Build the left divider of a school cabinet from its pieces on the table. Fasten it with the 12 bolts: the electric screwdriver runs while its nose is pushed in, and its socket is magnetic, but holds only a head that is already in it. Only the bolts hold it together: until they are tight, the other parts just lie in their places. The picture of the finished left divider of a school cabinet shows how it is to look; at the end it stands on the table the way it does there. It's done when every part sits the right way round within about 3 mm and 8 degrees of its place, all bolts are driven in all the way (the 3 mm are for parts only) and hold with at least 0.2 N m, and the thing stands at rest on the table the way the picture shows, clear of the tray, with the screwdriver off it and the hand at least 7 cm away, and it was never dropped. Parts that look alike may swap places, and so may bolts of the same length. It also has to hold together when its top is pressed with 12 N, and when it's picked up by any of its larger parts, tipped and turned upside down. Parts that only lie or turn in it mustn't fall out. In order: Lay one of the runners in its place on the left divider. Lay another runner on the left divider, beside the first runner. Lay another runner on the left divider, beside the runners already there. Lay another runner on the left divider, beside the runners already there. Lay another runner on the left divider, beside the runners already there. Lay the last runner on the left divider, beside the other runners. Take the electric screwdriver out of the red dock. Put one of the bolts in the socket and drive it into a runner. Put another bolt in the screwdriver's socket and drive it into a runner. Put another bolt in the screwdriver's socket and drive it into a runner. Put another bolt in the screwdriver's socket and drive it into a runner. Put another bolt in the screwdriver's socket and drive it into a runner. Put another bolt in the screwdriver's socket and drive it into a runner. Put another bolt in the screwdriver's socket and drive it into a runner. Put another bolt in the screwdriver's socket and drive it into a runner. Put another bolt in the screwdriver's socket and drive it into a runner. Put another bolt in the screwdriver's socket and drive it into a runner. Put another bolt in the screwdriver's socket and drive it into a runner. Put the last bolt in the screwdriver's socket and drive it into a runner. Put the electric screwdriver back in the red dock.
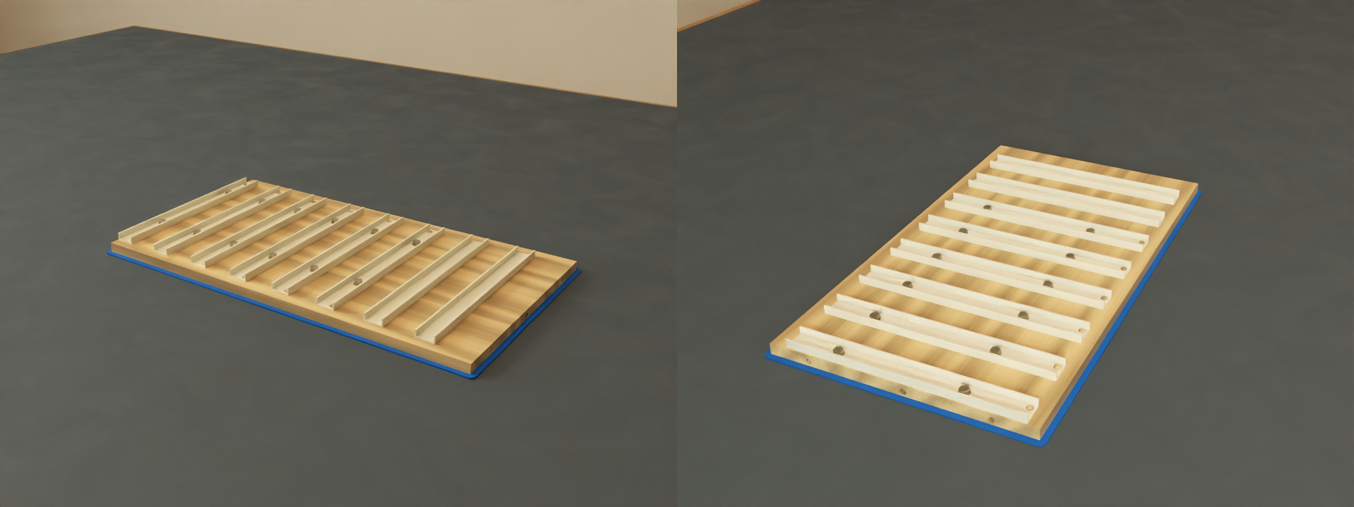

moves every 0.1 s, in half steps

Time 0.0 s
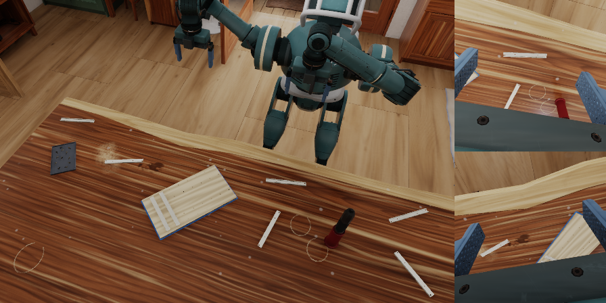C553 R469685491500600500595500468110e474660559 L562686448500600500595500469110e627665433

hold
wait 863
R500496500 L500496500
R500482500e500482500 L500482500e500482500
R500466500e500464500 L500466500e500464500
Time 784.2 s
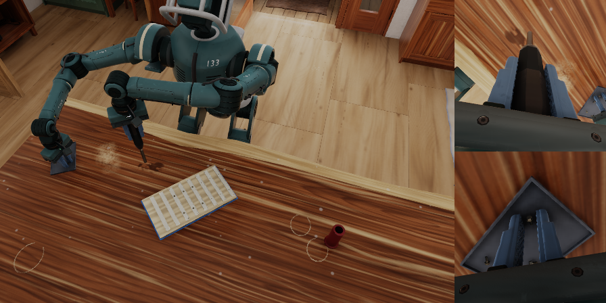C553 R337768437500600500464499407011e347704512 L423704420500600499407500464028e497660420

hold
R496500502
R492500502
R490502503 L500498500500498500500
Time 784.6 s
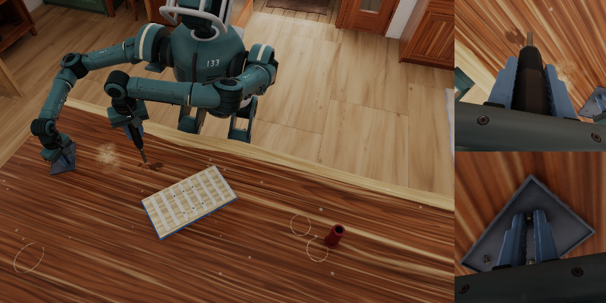C553 R336768438500600500464500407010e347704512 L423704420500600499407500464028e497660420

R491502505
hold
hold
R498500501
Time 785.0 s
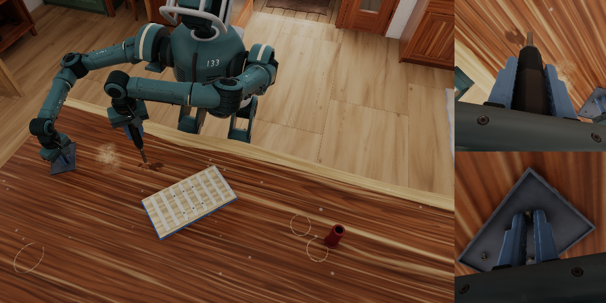C553 R335768438500600500464499407010e347704512 L423704420500600499407500463028e497660420

hold
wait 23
R500502500500500500503
R499502498
hold
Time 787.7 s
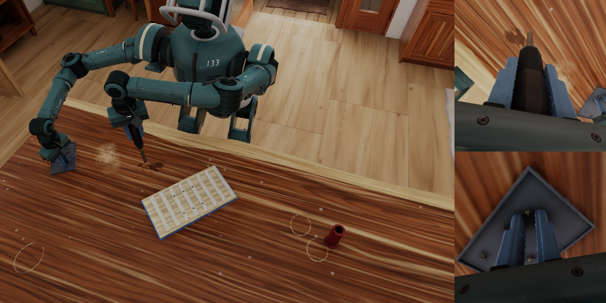C553 R334768438500600500464500407013e347704512 L423704420500600499407500463028e497660420

R499502498500500500495
R499502498500500500487
hold
hold
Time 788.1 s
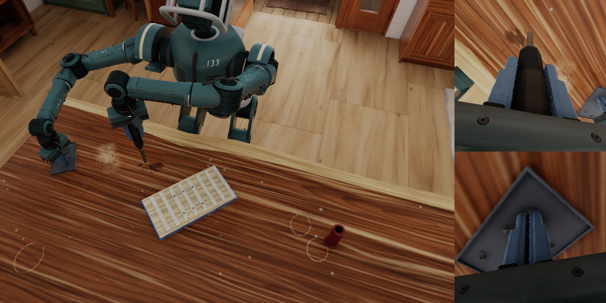C553 R334768438500600500464500407002e347704512 L423704420500600499407500463028e497660420

hold
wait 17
R500498500
R500484500
R510468497497500499500
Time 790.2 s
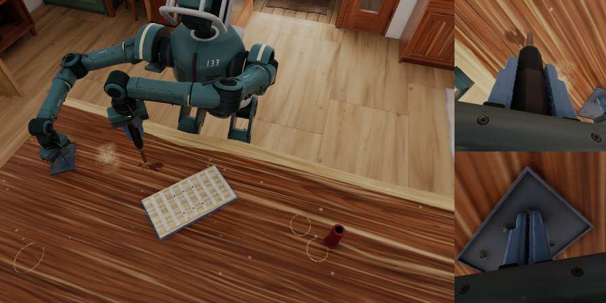C553 R334767438500600500464500407002e347704512 L423704420500600499407500463028e497660420

R537454492495500494500
R564452485492502484500
R586458479487502475500
R600470476483502466500e499492512
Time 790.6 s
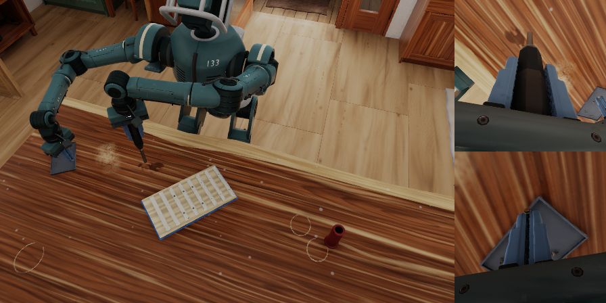C553 R344758435508600494463498407002e346702514 L423704420500600499407500463028e497660420

R607478477478504457500
R608482478478506453500 L500500500
R607482477477504451500
R606482475474504450500
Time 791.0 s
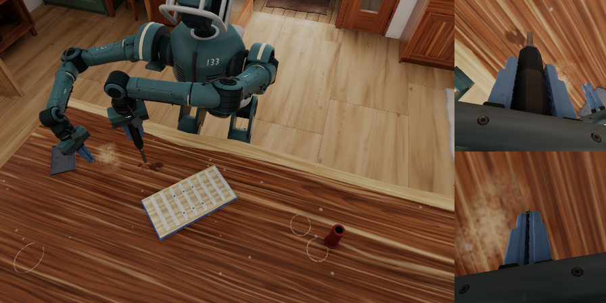C553 R367753431537591479459496409002e346702518 L423704420500600499407500463028e497660420

R604486476474504450500
R606488475477504451500
R608490474477504451500
R608490474477504451500e507534496
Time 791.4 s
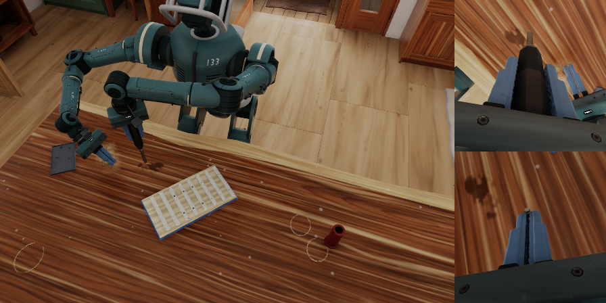C553 R393750425568563463455496411002e347707520 L423704420500600499407500463028e497660420

R604494476477502451500
R598496477479502455500
R591498480482502460500
R577498483486502469500
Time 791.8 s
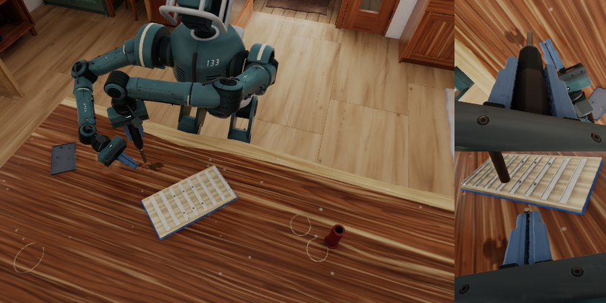C553 R415748420584530455453498412002e351719517 L423704420500600499407500463028e497660420

R556498487491502478500
R534498492494502488500
R514498497497500495500
R504500500
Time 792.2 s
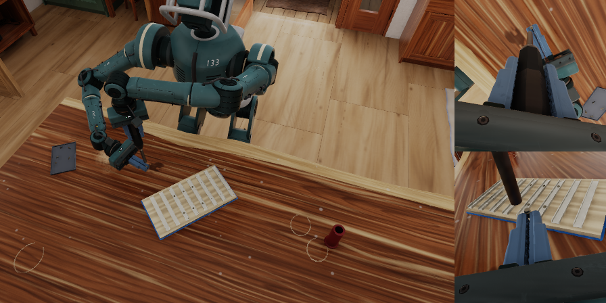C553 R423748418586518453452499412002e354726515 L423704420500600499407500463028e497660420

R500500500
hold
hold
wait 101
L498500496
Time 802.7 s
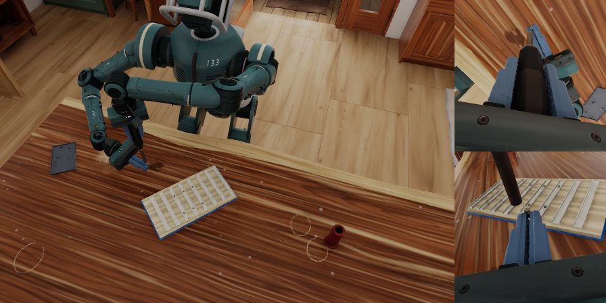C553 R423748418586518453452500412002e354725515 L423704420500600499407500463028e497660420

L498504492
L500508491
L501508493
L501508497
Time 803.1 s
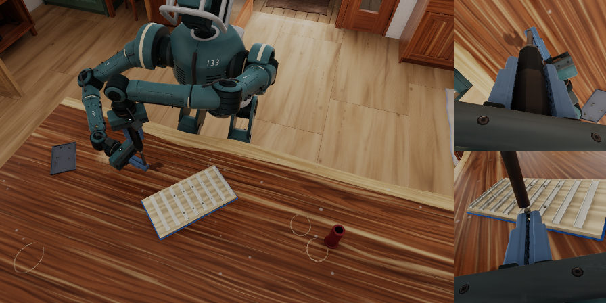C553 R423748418586518453452500412002e354725515 L423706419500600499407500463028e497661419

L500508500
L501508502
L501506502
L502502499
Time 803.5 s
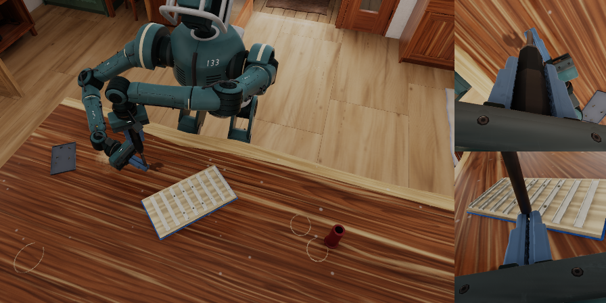C553 R423748418586518453452500412002e354725515 L423708419500600499407500463028e498662419

hold
R500496500
hold
hold
L500502500
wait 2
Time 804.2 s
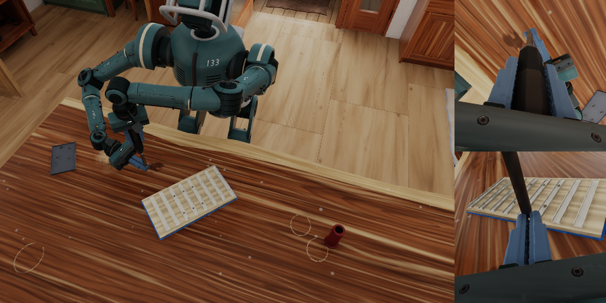C553 R423748418586519453452500412002e354725515 L423708418500600500407500463028e498662419

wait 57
L502502499
L504502498
L506502499
L506502499
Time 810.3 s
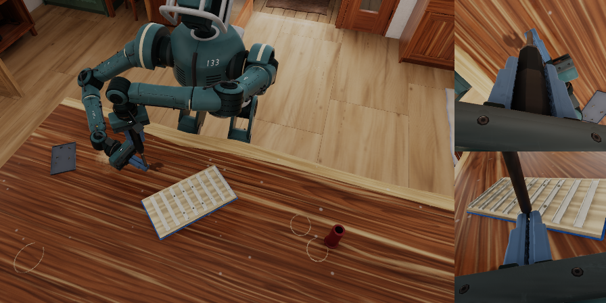C553 R423748418586519453452500412002e354725515 L423708418500600500407500463028e498662419

hold
L498500501500510500500
L496500502500528500500
L496502502500548500500
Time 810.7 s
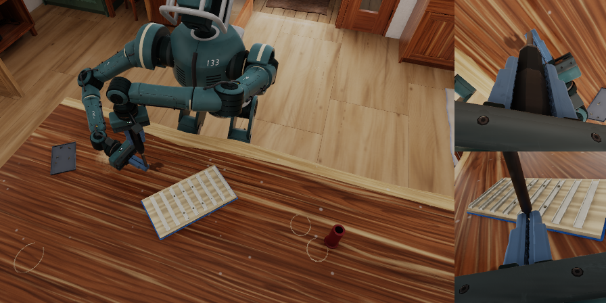C553 R423748418586518453452500412002e354725515 L423708418500600499405500468028e498662418

L496502502500564500500
L497500499500576500500
L496500497501582502500
L496500497501586502500
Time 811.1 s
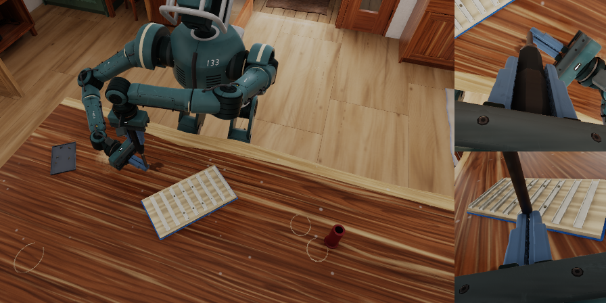C553 R423748418586518453452500412001e354725515 L423708418500600499404500526028e497664418

L496498500500588500500
L497498504500588500500
L497500504501588502500
L497500504501584502500
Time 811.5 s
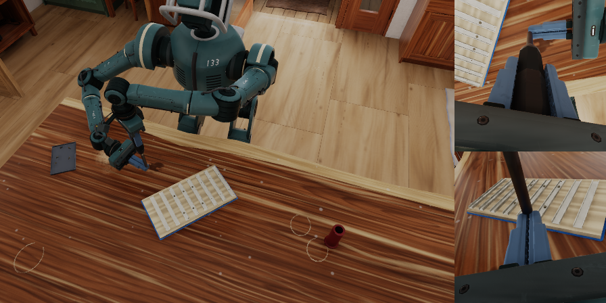C553 R423748418586518453452500412002e354725515 L422708419500600500440500580028e496667418

L498500505501578502500
L498500505501562502500
L499500503501532502500
hold
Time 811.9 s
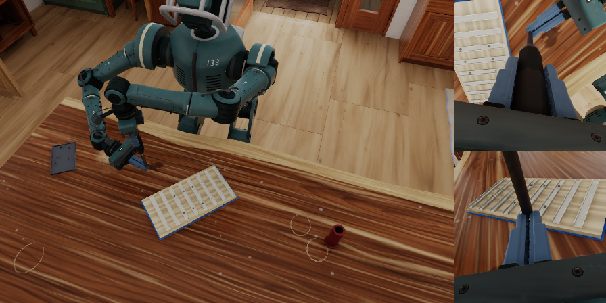C553 R423748419586518453452500412002e354725515 L422708419500600499480501598028e496668418

hold
hold
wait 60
R502500499499500498514
R502500499500500500506
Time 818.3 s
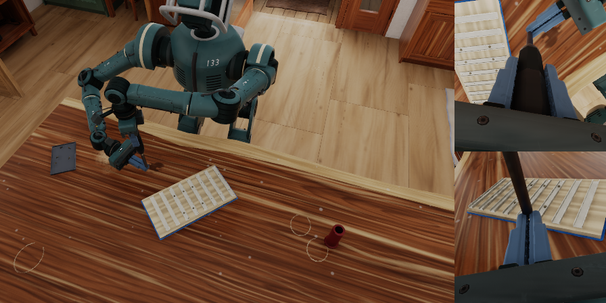C553 R423748418586518453452500412002e354726515 L422708419500600499480501598028e496668418

hold
L501490502
L506476504
L531478500
